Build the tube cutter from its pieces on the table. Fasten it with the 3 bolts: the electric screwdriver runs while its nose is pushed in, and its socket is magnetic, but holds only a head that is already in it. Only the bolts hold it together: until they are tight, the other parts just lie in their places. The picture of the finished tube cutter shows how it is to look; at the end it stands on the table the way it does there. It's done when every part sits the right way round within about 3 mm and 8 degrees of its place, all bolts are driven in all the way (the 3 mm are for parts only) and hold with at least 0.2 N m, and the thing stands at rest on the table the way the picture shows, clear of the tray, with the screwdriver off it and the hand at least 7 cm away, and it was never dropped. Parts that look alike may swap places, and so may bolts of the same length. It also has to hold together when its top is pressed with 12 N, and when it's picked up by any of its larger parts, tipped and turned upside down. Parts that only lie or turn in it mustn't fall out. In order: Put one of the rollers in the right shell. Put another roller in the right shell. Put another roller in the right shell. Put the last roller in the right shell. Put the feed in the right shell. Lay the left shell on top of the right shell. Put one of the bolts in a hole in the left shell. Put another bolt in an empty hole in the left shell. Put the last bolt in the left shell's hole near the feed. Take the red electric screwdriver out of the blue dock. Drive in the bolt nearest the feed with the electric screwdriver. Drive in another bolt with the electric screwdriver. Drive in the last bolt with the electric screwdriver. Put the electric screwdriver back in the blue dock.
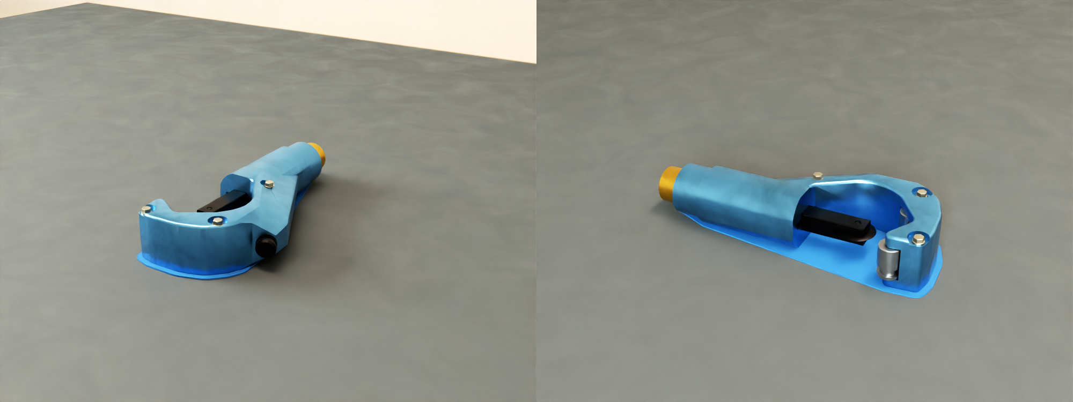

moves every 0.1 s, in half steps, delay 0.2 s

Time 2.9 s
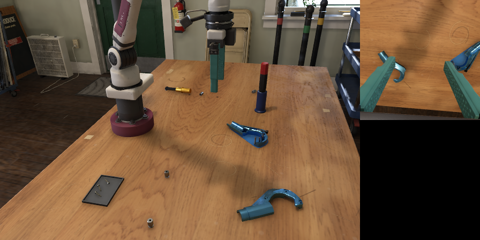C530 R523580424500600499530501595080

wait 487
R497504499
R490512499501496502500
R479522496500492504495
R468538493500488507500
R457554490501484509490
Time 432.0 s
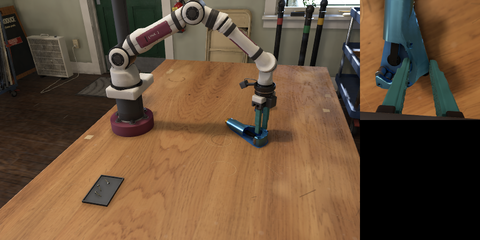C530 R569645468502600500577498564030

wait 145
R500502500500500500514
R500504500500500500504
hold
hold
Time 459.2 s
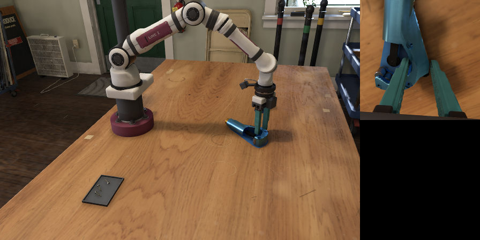C530 R569646468502600500577498564034

R499480498
R494476494500502500500
R489474486502504499500
R477472469503508501500
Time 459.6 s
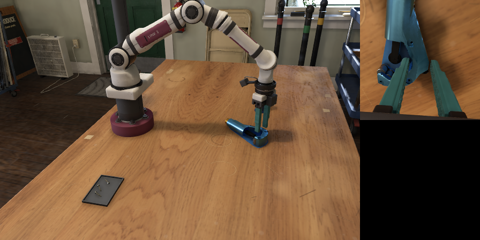C530 R569643468502600500577498564034

R464472454504512502503
R451476441506516503500
R442480430506520503493
R435482425506522503500
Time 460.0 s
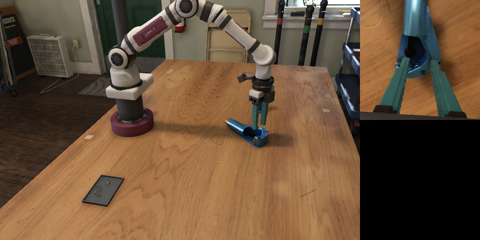C530 R564637462502600502580497559037

R428486426506522503491
R425490428506522503500
R424494431506522503500
R424496434508522505500
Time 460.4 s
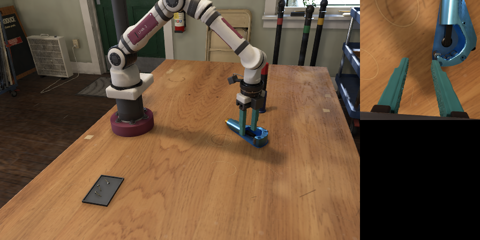C530 R549633446502600508589494546037

R422500435508522505496
R419502438506522503500
R417500442506522503497
R414502444508524505500
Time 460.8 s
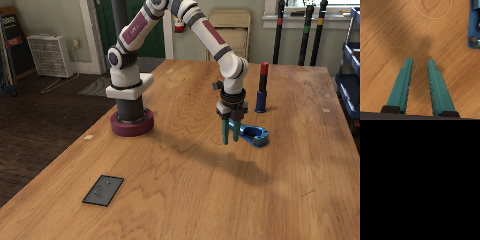C530 R532632431503599513595493530024

R411504444508524505500
R408504447508522505500
R409504452506522503496
R408508455506522503500
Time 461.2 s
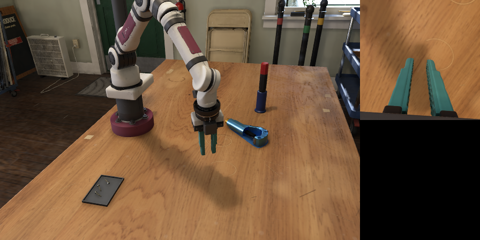C530 R513632419504598519599493512021

R406512456508522505500
R405514461508524505500
R404516464508524505500
R404520468508524505500
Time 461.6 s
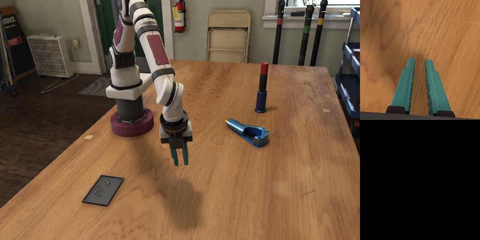C530 R493634409507597524600494495017

R404524471508522505503
R413526475506520503500
R424526482505518504497
R443520487502514503500
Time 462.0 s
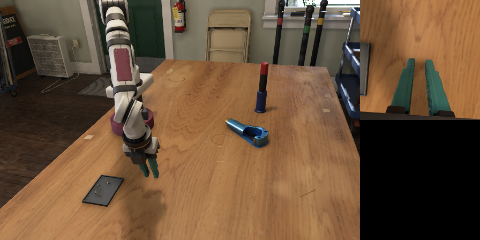C530 R472638403510595529597497477019

R464514491502508503500
R481508495501504502500
hold
hold
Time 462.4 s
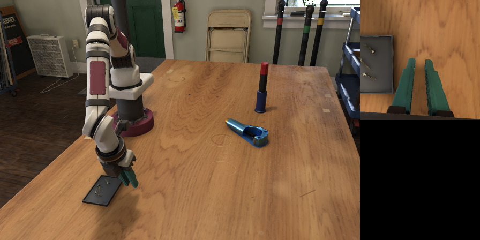C530 R460642400512594531594499466016

hold
hold
hold
hold
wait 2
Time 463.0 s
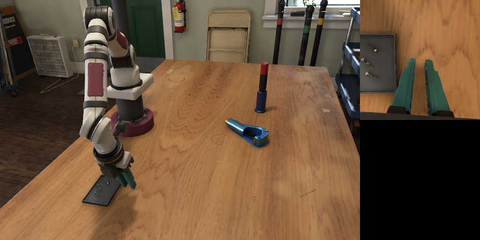C530 R459642400512594531594499466016

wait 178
R500500500501502502500
R498500501500506504500
R497498502498512508500
R492496502498518513500
R490494503499522517500
R490492503498528520500
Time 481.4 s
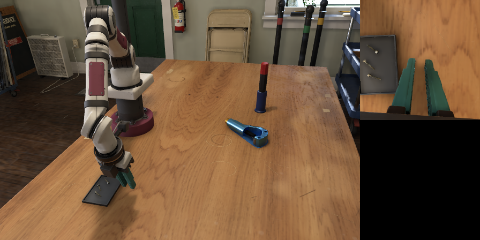C530 R458642400510595530592502461016

R490494503496530521500
R490494506497530523500
R489494504497530523500
R489496504497530523500
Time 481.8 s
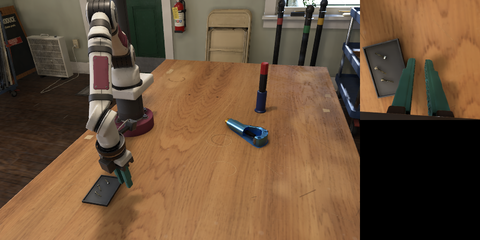C530 R456641401502596526581514443016

R487496505496530521500
R487496505496530521500
R488496507497530523500
R490496506497530523500
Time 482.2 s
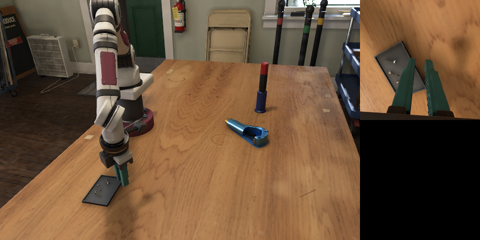C530 R454640402492597524563524426016

R490498506497530523500
R488500507499530522500
R488500507499530522500
R488500507496528521500
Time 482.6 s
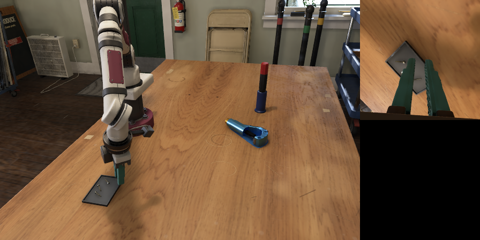C530 R452639404482595525539530413016

R488500507496528521500
R488500507497530523500
R488502507497530523500
R488504507497530523500
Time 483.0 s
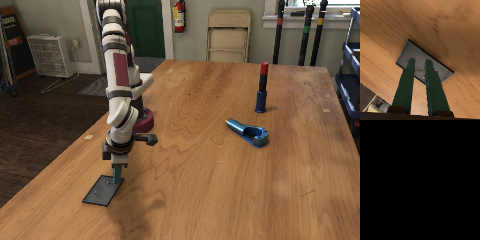C530 R449639405473592528513532406016

R490504506496530521500
R491504508496530521500
R489502509497530523500
R489504509497530523500
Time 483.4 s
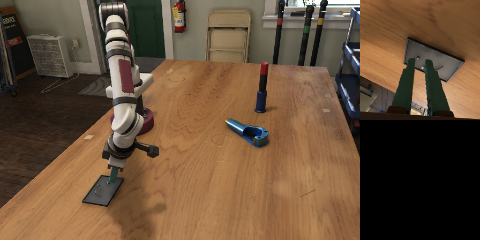C530 R447639407465588533486530406016

R491506508496530521500
R491506508496528521500
R491506508497528523500
R491506508497530523500
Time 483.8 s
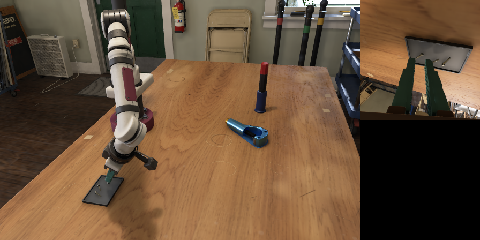C530 R445640409459582539460522411016

R491506508496530521500
R491508508496530521500
R491510508498528520500
R492510507497524518500
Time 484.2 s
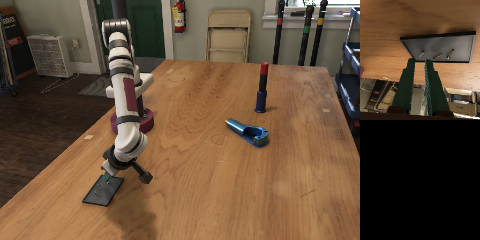C530 R443642410456577547438512423016

R494508506496518514500
R495504503499512510500
R498502501500506504500
hold
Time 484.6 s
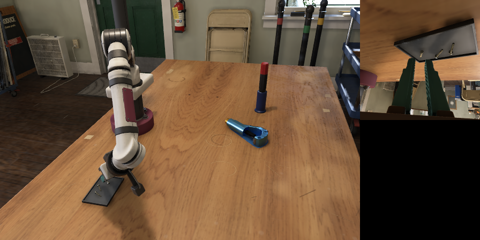C530 R441644412456572553424501436016

hold
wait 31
R498502501
R498506501
R498510501501500502500
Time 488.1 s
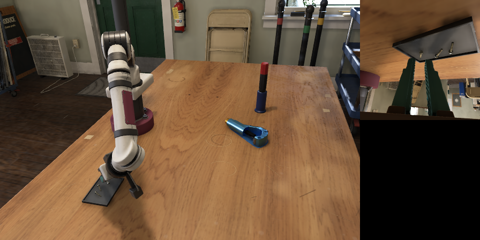C530 R441644412456571555422499438016

R498512501
R500514500
R500512500
R500508500
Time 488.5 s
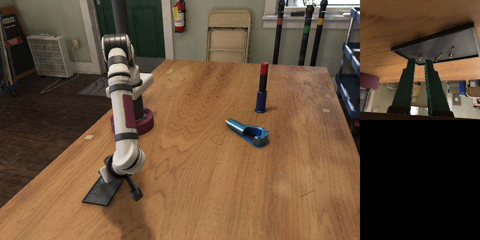C530 R440646412455570555422499438016

R500506500
hold
R500502500
R500502500500500500485
hold
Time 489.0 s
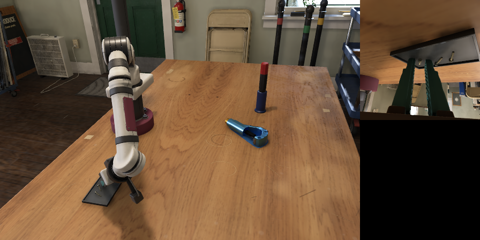C530 R440648412455570555422499438016

hold
hold
hold
hold
hold
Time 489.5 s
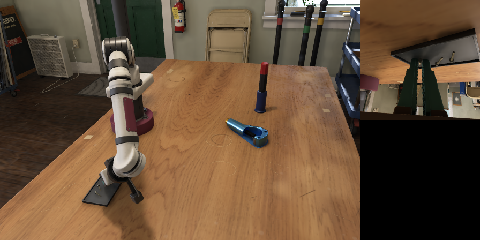C530 R441648412455570556422499438006

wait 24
R500498500
R500494500
R507486500500498496500
R515478502500496493500
R531472501498492489500
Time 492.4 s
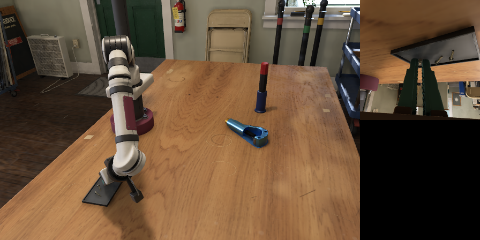C530 R441647412455571555422499437006

R548470502499486482500
R560472504497482476500
R570476508497482472500
R575478509497482472500
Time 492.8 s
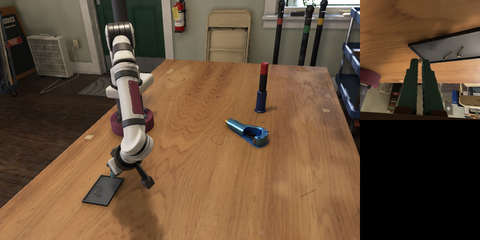C530 R449641412458576550428506431006

R577478508497480472500
R578480510496480470500
R577484512496480470500
R578486514496480470500
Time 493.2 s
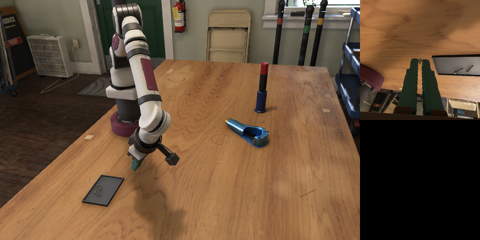C530 R465636414468585542443518420006

R579488516498480469500
R580490518498480469500
R580490518496480470500
R580490518496480470500
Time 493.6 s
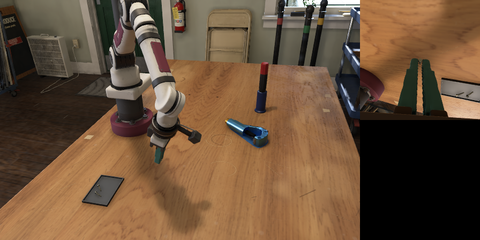C530 R482633418481592535461526412006

R579492520496480470500
R582494524496480470500
R580492525498480469500
R581492527497480467500
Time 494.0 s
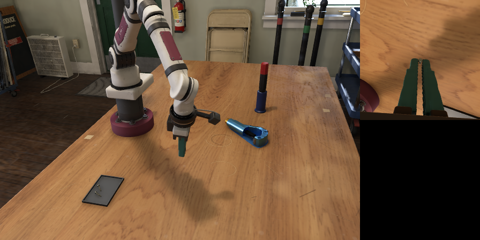C530 R499631422496595530482529406006

R579496528495480468500
R578496530496480470500
R578496530498478469500
R578496530498478469500
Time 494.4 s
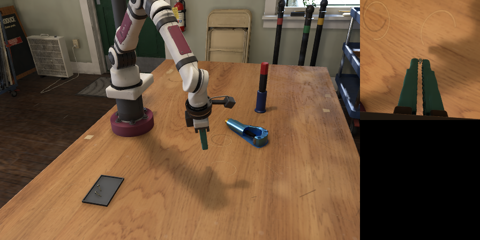C530 R517630428512595527503527404006

R577498531496480470500
R577500536496480470500
R575502540498480469500
R575504540497480467500
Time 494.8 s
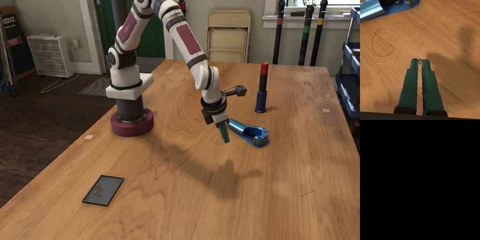C530 R533629435528592528525522406006

R575506540495480468500
R571510542496480470500
R566512540497480472500
R554516533497484476500
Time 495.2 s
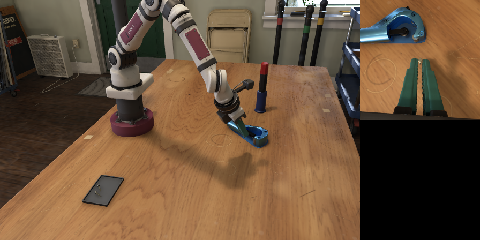C530 R549631444542585531543511410006

R540518525499488482500
R525516515498494489500
R511514507499498494500
R503508501
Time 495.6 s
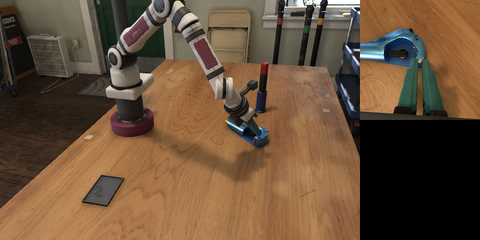C530 R560634451551579535554503416006

hold
hold
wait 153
R502502499
R503504501
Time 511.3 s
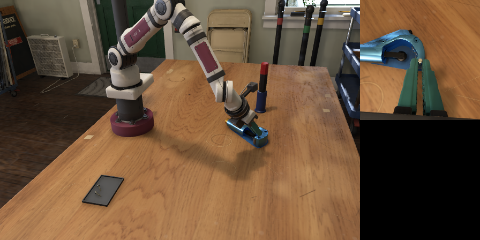C530 R561636451552578535554501416006

R504504500
R503504498
R503504498
R502506499
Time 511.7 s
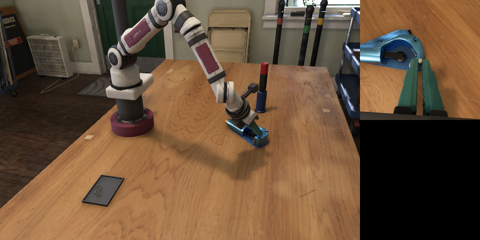C530 R561637451552578535555502416006

R500506500
hold
R500502500
R500502500
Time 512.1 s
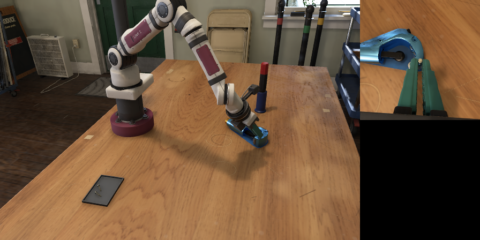C530 R562638451552578535554501416006

R500502500
R500504500
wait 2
R500502500
R500504500
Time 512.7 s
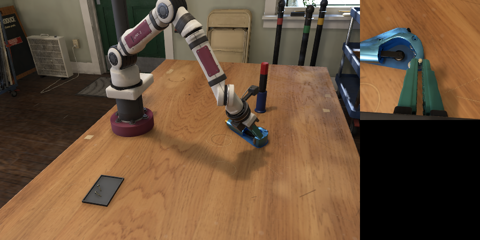C530 R562638451552578535555501416006

R500506500
R500506500
R500506500
R500506500
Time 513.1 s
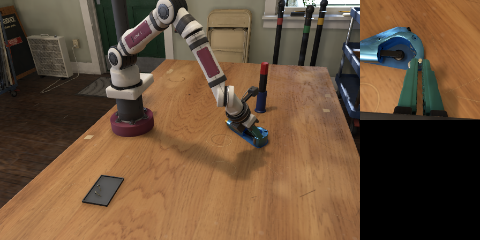C530 R562639451552578535555501416006

R502504499
hold
hold
R500500500
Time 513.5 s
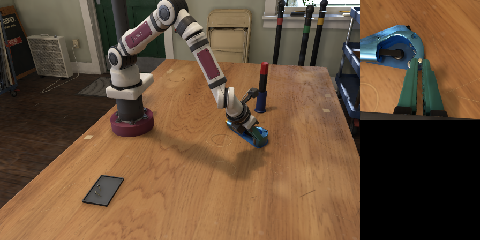C530 R562640451552578535555502416006

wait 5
R500500500500500500514
R500500500500500500504
hold
hold
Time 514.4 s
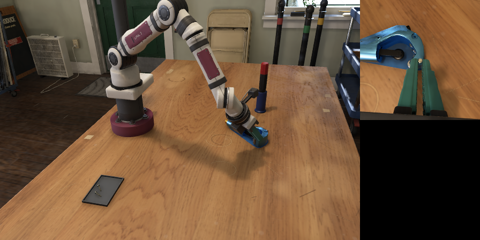C530 R562640451552578535555501416006

hold
hold
hold
hold
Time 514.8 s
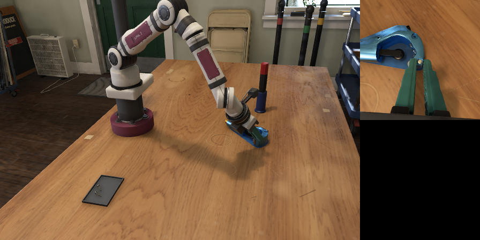C530 R562640451552578535555501416010

hold
hold
hold
hold
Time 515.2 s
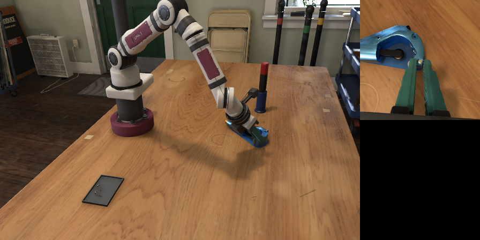C530 R562640451552578535555501416010

hold
hold
hold
hold
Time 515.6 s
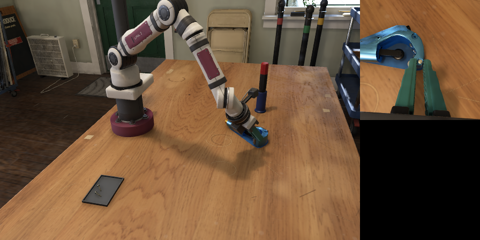C530 R562640451552578535555501416010

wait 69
R500496500
R499492498502502499500
R494488494503506501500
R487486489505512504500
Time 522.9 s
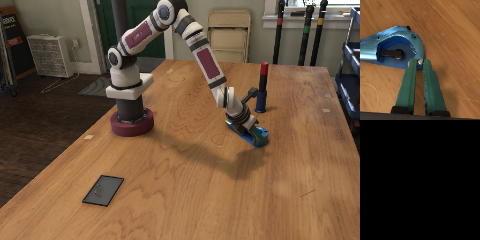C530 R562640451552578535554501416010

R481486483509520507500
R477488481513526506500
R471488478513530506500
R469490474514532508500
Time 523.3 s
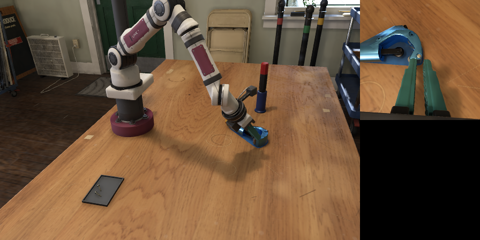C530 R558637448554578533544507410010

R469492474514534508500
R468492477516534507500
R466492478516534507500
R466494478516532507500
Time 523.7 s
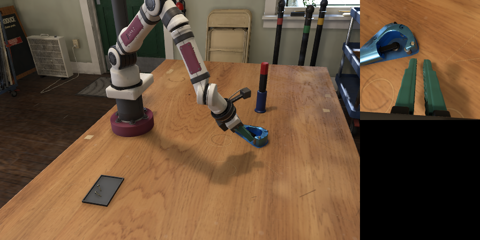C530 R551635443558577527519519404010

R466494478516532507500
R466494478515532505500
R466496478515532505500
R467498480515532505500
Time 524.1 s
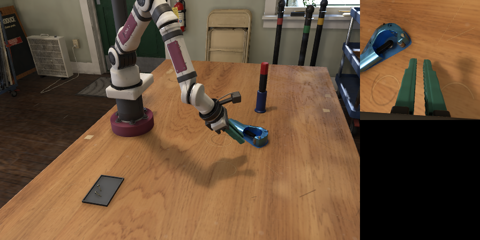C530 R544633438561577521494531405010

R466496478516534504500
R464496479516534504500
R465498481516532504500
R465500481516532504500
